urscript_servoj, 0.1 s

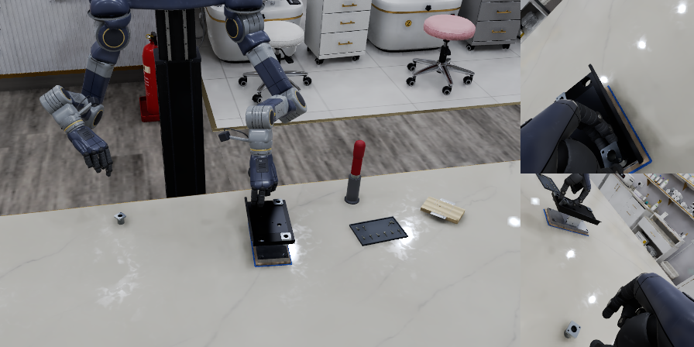R joints 84 24 -59 111 61 -90 -44, 422 -270 163, 14 12 -98, 75 63 18, 17, tips 16 25 124, 16 69 126, 6 44 74, -10 40 66, -22 39 59. L joints 28 47 -55 80 29 -85 24, 563 157 114, -23 2 -97, -97 7 23, 21, tips 15 -28 124, 24 -64 125, 6 -65 125, -10 -43 56, -22 -42 51. Torso joints 591. Base. Camera 1909 -132 1149, -80 18 -57, 20 98 2
servoj([1.4601, 0.4256, -1.0230, 1.9362, 1.0633, -1.5632, -0.7618]) # right
rq_move(210) # right
set_thumb([0.016, 0.025, 0.124]) # right
set_index([0.016, 0.069, 0.126]) # right
set_middle([0.006, 0.044, 0.074]) # right
set_ring([-0.010, 0.040, 0.066]) # right
set_little([-0.022, 0.039, 0.059]) # right
servoj([0.4965, 0.8210, -0.9612, 1.3967, 0.5043, -1.4895, 0.4183]) # left
rq_move(198) # left
set_thumb([0.015, -0.028, 0.124]) # left
set_index([0.024, -0.064, 0.125]) # left
set_middle([0.006, -0.065, 0.125]) # left
set_ring([-0.010, -0.043, 0.056]) # left
set_little([-0.022, -0.042, 0.051]) # left
set_torso([0.591])
set_base([0.000, 0.000, 0.0000])

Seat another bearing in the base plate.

servoj([1.4595, 0.4260, -1.0229, 1.9352, 1.0638, -1.5629, -0.7619]) # right
rq_move(211) # right
set_thumb([0.016, 0.024, 0.124]) # right
servoj([0.4997, 0.8150, -0.9625, 1.4010, 0.4976, -1.4781, 0.4181]) # left
rq_move(237) # left
set_thumb([0.017, -0.045, 0.119]) # left
set_index([0.023, -0.055, 0.123]) # left
set_middle([0.006, -0.058, 0.123]) # left
set_ring([-0.010, -0.044, 0.055]) # left
set_little([-0.021, -0.042, 0.051]) # left
set_base([0.000, 0.000, 0.0002])
